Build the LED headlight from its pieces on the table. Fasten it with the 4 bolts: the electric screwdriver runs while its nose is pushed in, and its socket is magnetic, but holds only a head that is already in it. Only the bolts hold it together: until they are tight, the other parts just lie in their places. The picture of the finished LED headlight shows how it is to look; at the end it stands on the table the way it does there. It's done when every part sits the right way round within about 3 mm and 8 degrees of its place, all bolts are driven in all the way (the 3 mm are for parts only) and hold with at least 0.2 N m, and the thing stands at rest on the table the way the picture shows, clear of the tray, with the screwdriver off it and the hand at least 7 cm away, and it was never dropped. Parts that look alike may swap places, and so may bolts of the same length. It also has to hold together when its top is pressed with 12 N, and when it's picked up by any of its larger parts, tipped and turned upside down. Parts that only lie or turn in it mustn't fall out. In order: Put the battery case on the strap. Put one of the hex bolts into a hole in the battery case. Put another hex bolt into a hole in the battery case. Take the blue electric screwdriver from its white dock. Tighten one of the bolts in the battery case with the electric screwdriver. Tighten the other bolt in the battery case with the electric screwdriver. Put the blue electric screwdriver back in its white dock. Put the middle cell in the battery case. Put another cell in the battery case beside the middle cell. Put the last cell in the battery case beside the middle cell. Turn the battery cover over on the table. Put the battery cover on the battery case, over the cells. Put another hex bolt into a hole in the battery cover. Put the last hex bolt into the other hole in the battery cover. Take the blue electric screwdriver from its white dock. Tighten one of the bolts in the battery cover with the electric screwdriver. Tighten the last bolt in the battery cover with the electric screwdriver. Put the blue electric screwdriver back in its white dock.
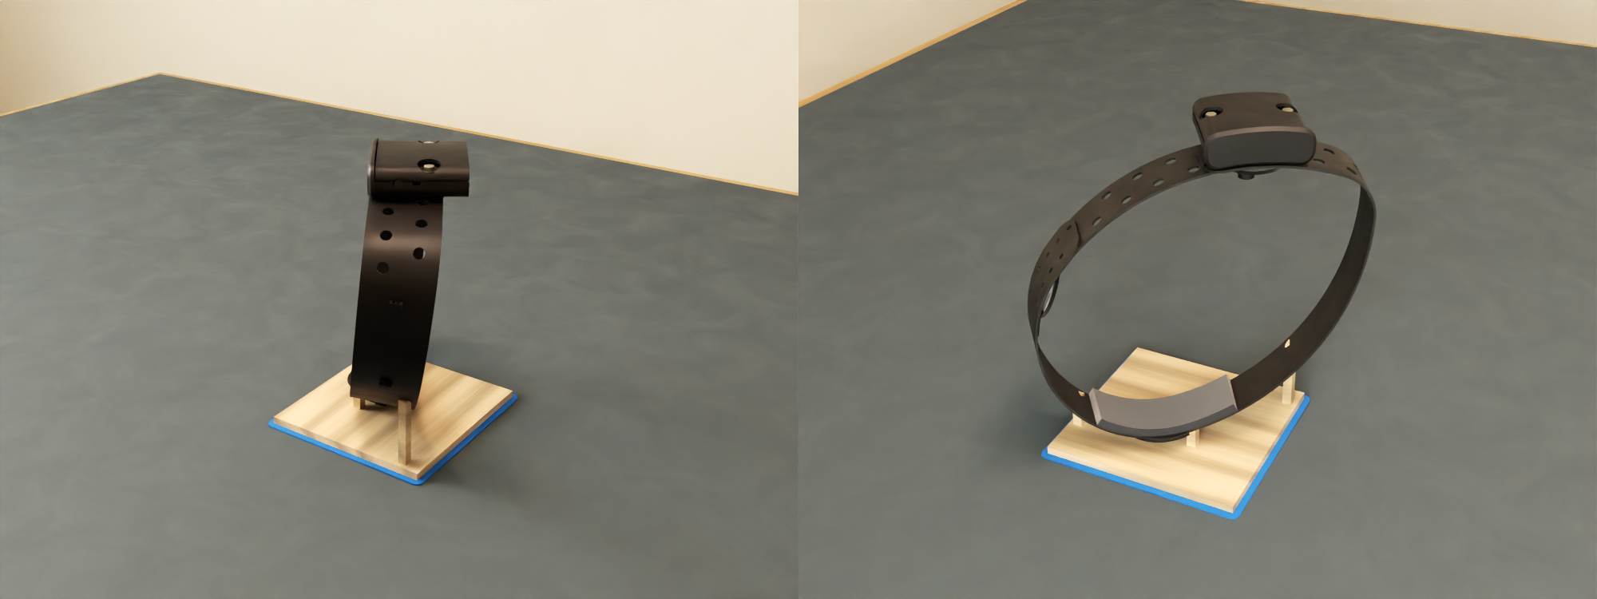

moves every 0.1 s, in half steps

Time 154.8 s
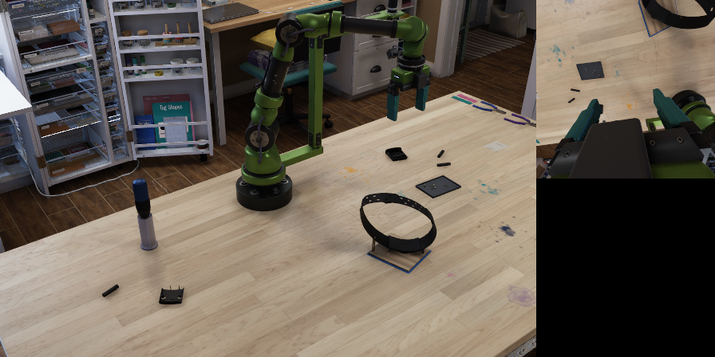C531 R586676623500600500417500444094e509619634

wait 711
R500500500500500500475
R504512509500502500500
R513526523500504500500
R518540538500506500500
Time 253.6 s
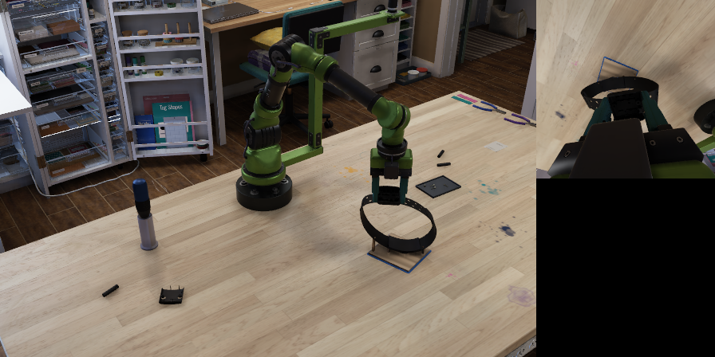C531 R566704561503600503401502514054e507625606

R500502500498502501500
hold
hold
R500504500500498500500
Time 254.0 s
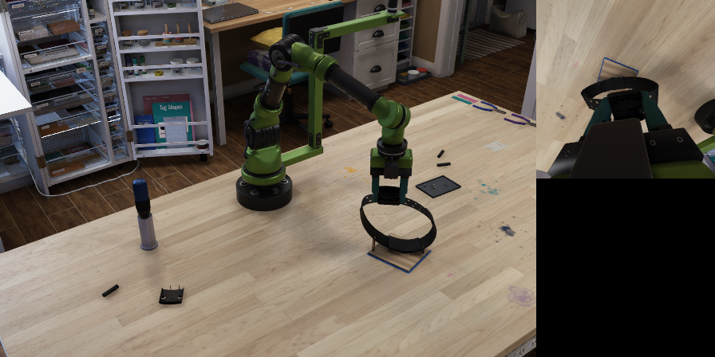C531 R566704561503600503401502514054e507625606

hold
R500504500498498501500
R500502500498496501500
hold
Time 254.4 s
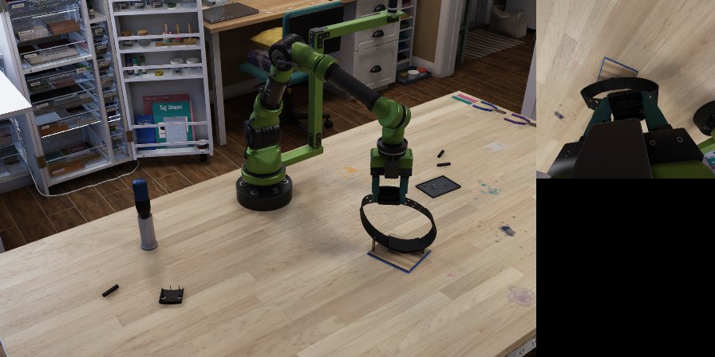C531 R566704561502600502401502512054e507625607

R500502500500498500500
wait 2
R500502500498502501500
hold
R500502500500502500500
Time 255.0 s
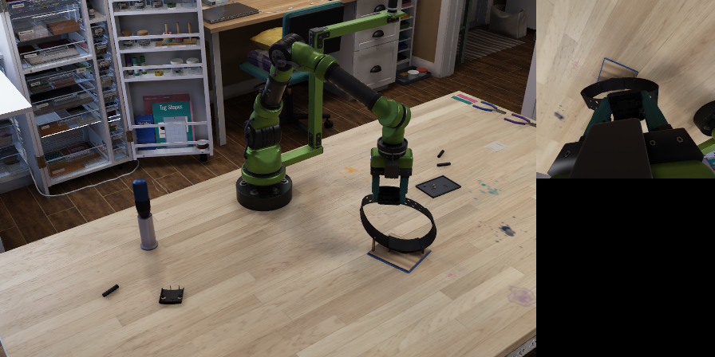C531 R566704561502600501401502512054e507625607

R500502500500502500500
hold
R500502500498500501500
hold
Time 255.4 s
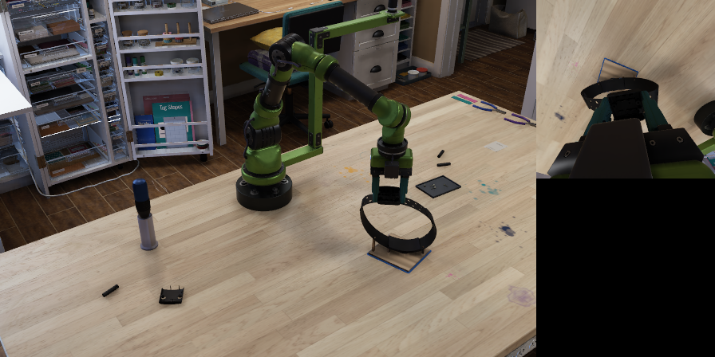C531 R566704561502600501401502513054e507625607

R500502500496500500500
hold
hold
hold
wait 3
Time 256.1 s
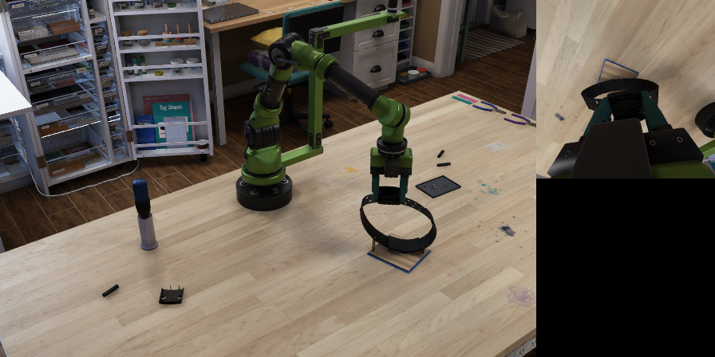C531 R566704561502600499401502513054e507624608

Re522496523
R500504500500500500514
R500504500500500500511
hold
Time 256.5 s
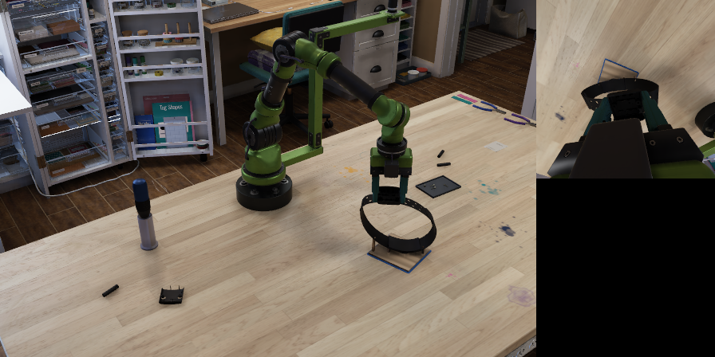C531 R566704561503600499401503513054e509624610

hold
hold
hold
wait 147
R500498500
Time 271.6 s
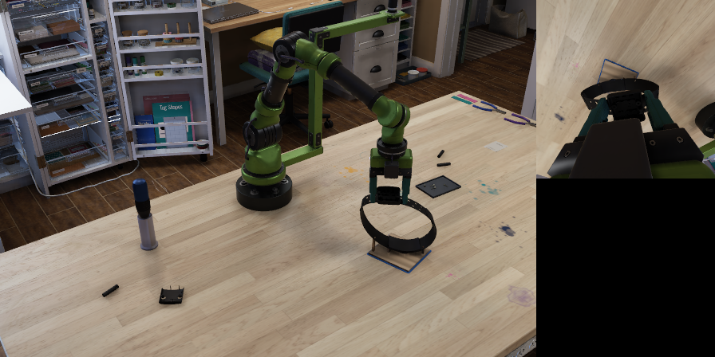C531 R566704561502600499401502513065e509624610

R500486500
R501474502498498501460
R504462505496492497460
R510454511496484495460
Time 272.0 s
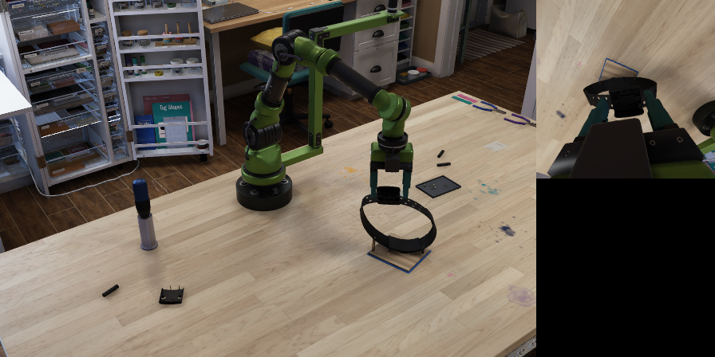C531 R567699561503600498401503510065e508623612

R523454525494472492500
R535460541493460490460
R545476556497450488473
R552492571500444487500
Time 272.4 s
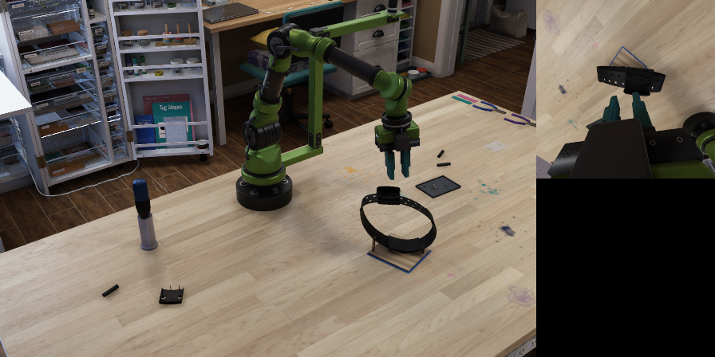C531 R574691569511599496402510482025e506621617

R552506577502442486500
R553518579503444488500
R551530578504444489500
R549536579504444489500
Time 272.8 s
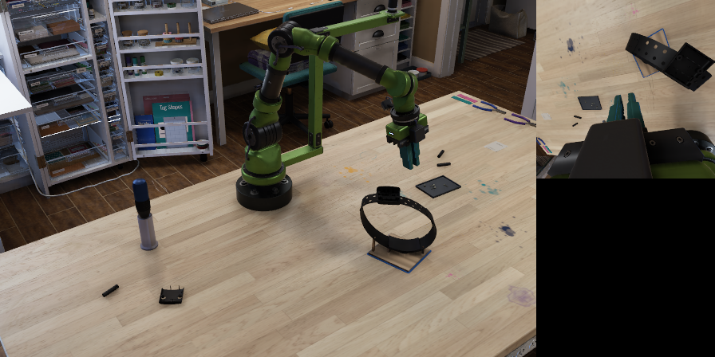C531 R585695587520598505420520443011e506621619

R549542579502446490500
R548548577500448491500
R545550576498448492500
R544552577497448493500
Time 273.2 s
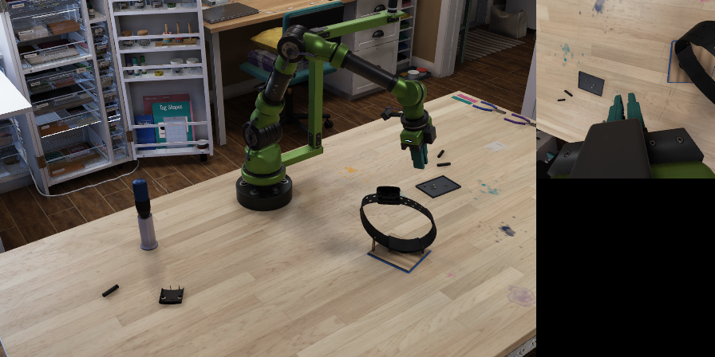C531 R596705603523596514451524416011e512623616

R545552576495448494500
R544550572492448497500
R541552571490448498500
R541556571488448499500
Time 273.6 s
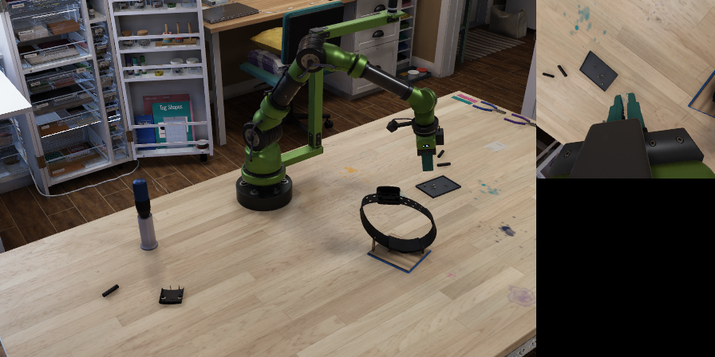C531 R605716620519597517489520403011e524629613

R540556570487448502500
R540554570486450502500
R539552568485450505500
R539552563483450506500
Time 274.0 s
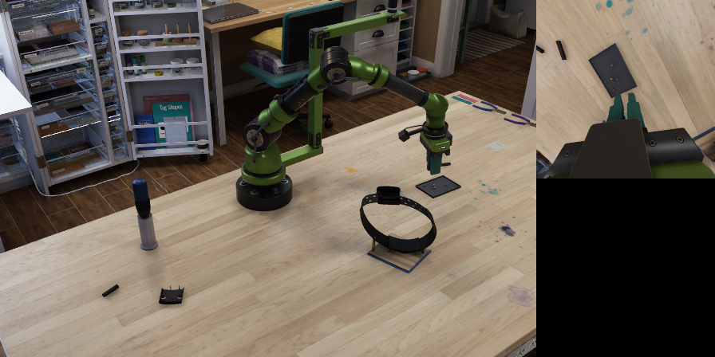C531 R614729635510599513527510404011e539639616

R535548559482456509500
R530542552484462508500
R524532542487468506500
R520524528489476505500
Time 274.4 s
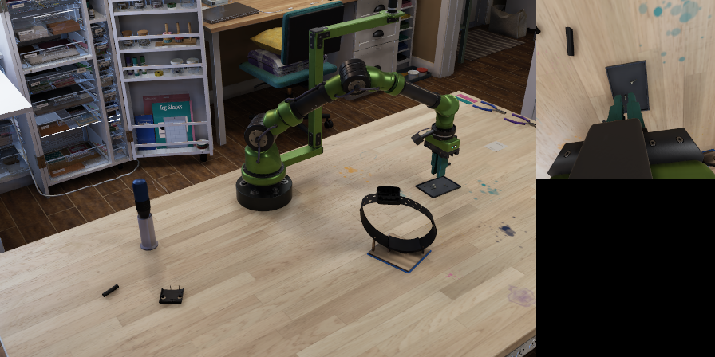C531 R621738647501600502554501416011e551650625

R511514514495488503500
hold
R500500500500500500500
hold
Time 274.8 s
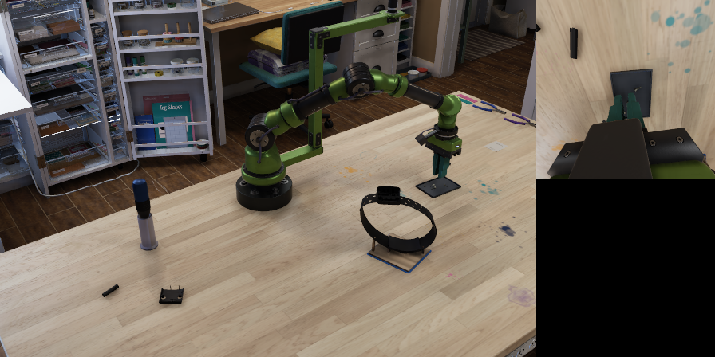C531 R622740648500600500559500419011e553652628

hold
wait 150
R500502500500502500500
R499504498
R499506498500504500500
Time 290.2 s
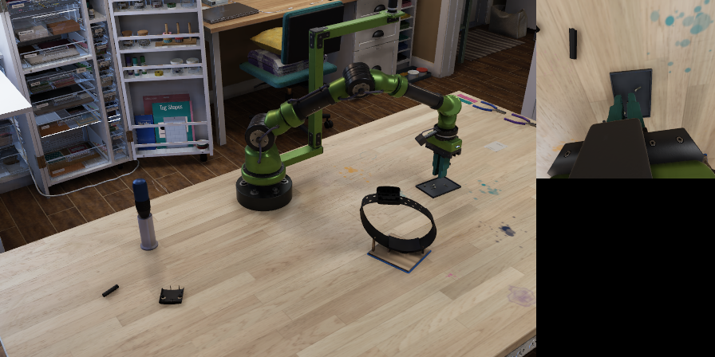C531 R622740648500600500558500419011e554652627

R496508497500506500500
R496508497500506500500
R498508496500506500500
R498508496500506500500
